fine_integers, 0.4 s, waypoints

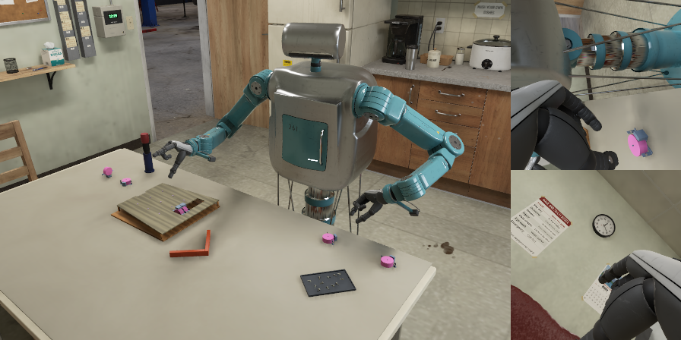R 537 -330 256, 88 0 -48, 48 0 88, 72, tips 15 -12 123, 15 105 124, 6 44 74. L 220 275 106, 54 -45 -71, 64 77 -1, 20, tips 15 -23 124, 15 -71 125, 6 -43 74. Base. Camera 1422 830 899, -70 -58 -43, -63 78 -3
53731,-33030,25617,15663,15689,9347,7183,1514,-1227,12300,1520,10541,12369,619,4370,7426,21958,27472,10631,8025,22426,-3405,1957,1528,-2261,12401,1529,-7103,12546,622,-4334,7387,0,0,0

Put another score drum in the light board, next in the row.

53730,-33028,25618,15665,15686,9354,7185,1501,-1190,12311,1556,10562,12422,662,4355,7384,22424,23269,4061,8008,22453,-3387,1957,1540,-2236,12403,1530,-7110,12544,622,-4334,7397,0,0,0
